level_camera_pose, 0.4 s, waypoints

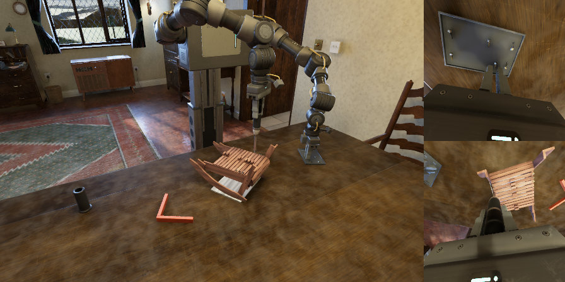R 175 347 883, 1 100 0, -59 0 -80, 31. L 467 631 1016, 0 100 0, -7 0 -100, 9. Base. Camera 657, -1 47 88, 100 2 0
R544587471501600500441500420031 L617658504500600500493500400009 B500500500

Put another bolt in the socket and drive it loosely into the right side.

R543587471501600500441500420000 L617658504500600500493500400010 B500500501
